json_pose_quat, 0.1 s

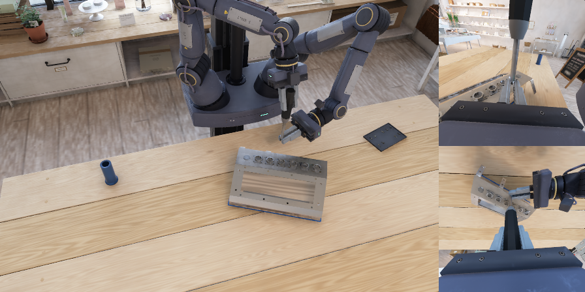R 438 21 328, 37 4 -93, -12 99 -1, 28. L 429 28 162, 25 -95 -18, -97 -26 1, 7. Base. Camera 1204 -411 1092, -64 17 -75, 27 96 -1
{"right": {"position": [0.438, 0.021, 0.328], "rotation": [0.188, -0.060, 0.980, 0.008], "gripper": 0.028}, "left": {"position": [0.429, 0.028, 0.162], "rotation": [0.393, 0.611, -0.465, 0.507], "gripper": 0.007}, "base": [0.000, 0.000, 0.000]}

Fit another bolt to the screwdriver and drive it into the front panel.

{"right": {"position": [0.438, 0.021, 0.329], "gripper": 0.000}, "left": {"position": [0.429, 0.028, 0.161], "gripper": 0.017}}
